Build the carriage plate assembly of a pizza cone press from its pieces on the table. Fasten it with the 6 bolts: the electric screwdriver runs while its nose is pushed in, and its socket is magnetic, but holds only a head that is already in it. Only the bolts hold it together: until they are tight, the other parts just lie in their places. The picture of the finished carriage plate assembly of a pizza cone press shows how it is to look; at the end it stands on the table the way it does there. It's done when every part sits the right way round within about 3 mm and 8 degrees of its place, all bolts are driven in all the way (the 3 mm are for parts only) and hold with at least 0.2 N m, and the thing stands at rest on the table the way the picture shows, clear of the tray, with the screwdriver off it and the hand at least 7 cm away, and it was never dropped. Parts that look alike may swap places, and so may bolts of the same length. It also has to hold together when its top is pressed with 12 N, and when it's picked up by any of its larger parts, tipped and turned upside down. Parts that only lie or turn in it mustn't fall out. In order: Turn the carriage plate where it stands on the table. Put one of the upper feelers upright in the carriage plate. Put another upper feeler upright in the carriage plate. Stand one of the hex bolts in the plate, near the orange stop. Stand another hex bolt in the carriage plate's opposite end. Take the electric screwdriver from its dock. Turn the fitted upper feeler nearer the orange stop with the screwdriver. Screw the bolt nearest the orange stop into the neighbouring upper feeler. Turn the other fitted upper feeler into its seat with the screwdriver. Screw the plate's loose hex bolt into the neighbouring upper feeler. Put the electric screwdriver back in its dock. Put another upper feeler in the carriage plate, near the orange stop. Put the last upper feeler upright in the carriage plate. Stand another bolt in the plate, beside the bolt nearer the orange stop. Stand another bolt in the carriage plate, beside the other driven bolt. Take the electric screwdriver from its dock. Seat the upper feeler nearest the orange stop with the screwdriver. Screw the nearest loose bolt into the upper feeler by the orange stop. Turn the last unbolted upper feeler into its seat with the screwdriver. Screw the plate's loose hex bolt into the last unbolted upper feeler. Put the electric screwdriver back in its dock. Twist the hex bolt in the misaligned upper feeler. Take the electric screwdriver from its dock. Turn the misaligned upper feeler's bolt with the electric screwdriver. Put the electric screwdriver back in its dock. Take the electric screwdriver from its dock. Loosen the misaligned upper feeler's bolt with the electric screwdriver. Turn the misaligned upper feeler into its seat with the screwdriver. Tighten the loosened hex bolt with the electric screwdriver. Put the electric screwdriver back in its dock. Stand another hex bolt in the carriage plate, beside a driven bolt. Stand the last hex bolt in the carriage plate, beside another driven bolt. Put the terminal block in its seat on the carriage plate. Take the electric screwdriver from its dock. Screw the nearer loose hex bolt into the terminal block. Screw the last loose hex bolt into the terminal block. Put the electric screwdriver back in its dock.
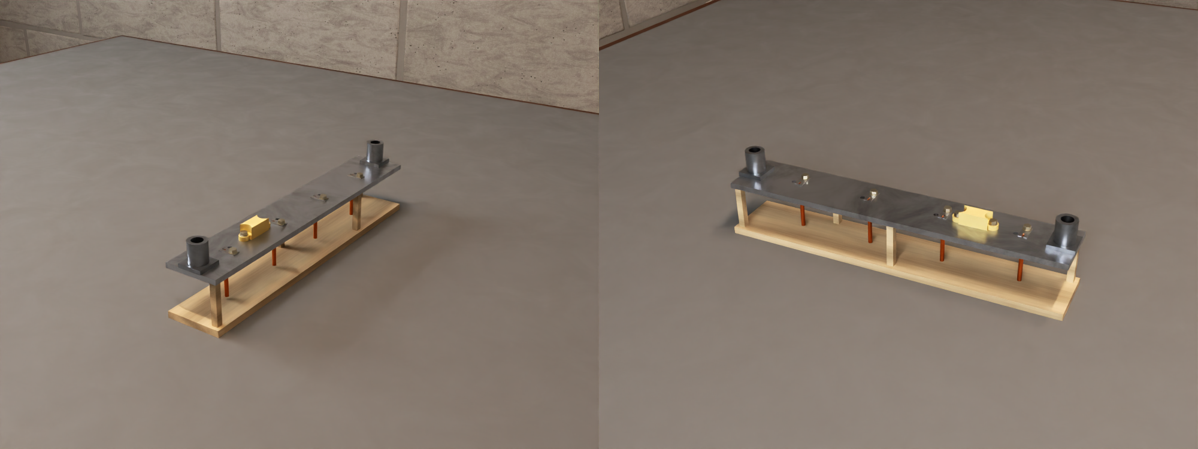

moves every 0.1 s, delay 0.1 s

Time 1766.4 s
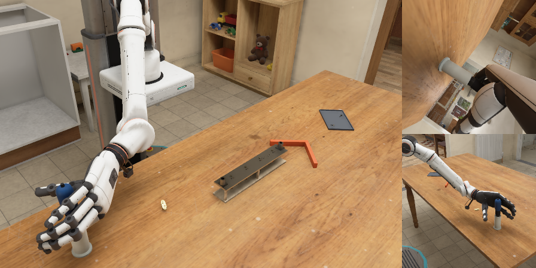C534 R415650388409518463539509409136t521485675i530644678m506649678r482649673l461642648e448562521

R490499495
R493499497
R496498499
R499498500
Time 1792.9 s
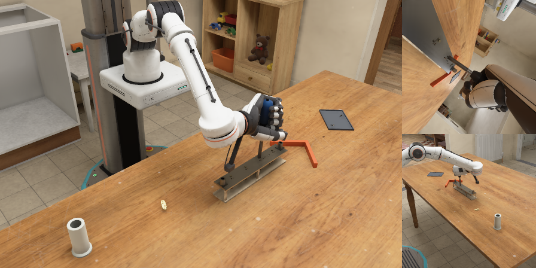C534 R568640471598518509488517598000t550592645i529559590m508555593r486550586l469548582e473577519

Rm500509493
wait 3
R499498500
hold
R499496500
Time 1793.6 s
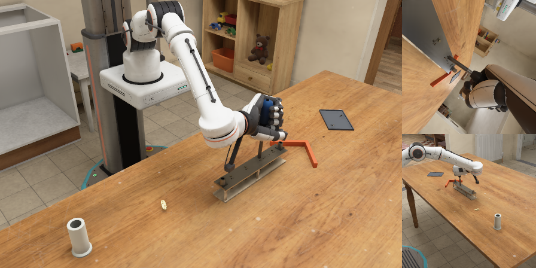C534 R568639471598518509488517598000t550592645i529559590m508555593r486550586l469548582e473577519

R499494500500501501500
R500494497500506501500l499507491
R500496495500511501500
R499497494500513500500
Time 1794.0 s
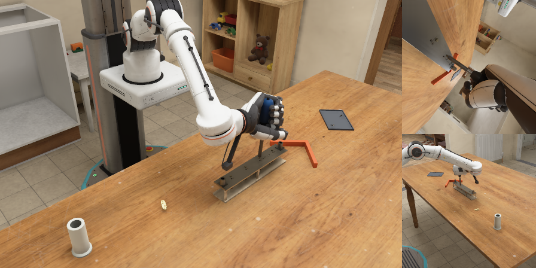C534 R568638469598517503495516599000t550592645i529559590m508555593r486550586l469548582e472574519

R497497493500513501500m499509492
R496497492500513501500
R496496492500513501500
R496497493501513501500l500507491
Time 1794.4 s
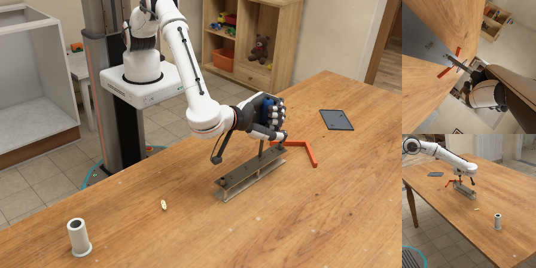C534 R567638465597517483514516598000t550592645i529559590m507555593r486550586l469548582e469565523

R495497494501514501500
R495498495501514501500r499509492
R494498495500513501500m500509492
R495499494500513501500
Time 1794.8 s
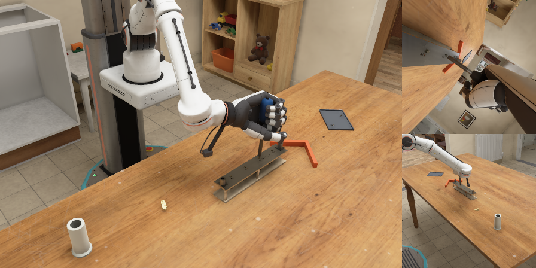C534 R566637460592516464534515593000t550592645i529559590m507555593r486550586l470548582e466557528

R495498494500514501500
R495498494501514501500
R494499494501514501500
R494499495501514501500r499509493
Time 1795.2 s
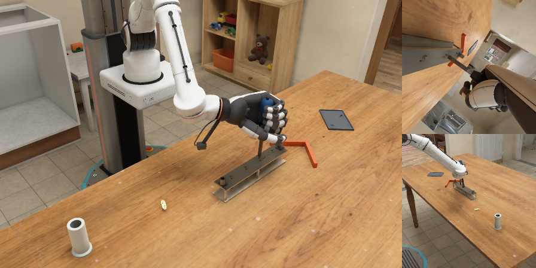C534 R563637456582517445553515584000t550592645i529559590m508555593r486550586l470548582e464551533

R494498496501514501500
R494497496500514501500
R494498496500514501500l499507492
R494498497501514501500
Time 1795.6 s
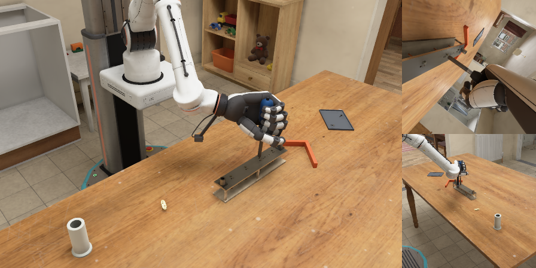C534 R561637452569517429569515571000t550592645i529559590m508555593r487550586l470548581e464546539

R494498498501514501500
R493498498501514501500
R493498498501514501500
R493498498501514500500
